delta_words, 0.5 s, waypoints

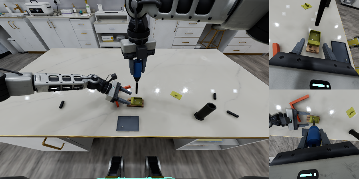R 12 230 316, 0 100 0, 95 0 30, 37. L -35 422 315, 83 55 -6, -7 1 -100, 62. Base. Head 0 48. Camera 1234, 0 74 67, 100 0 0

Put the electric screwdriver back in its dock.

R right 127 up 24 near 34 cw 12 close 10 L left 68 up 28 away 1 tipaway 1 ccw 1 tipleft 23 E500500
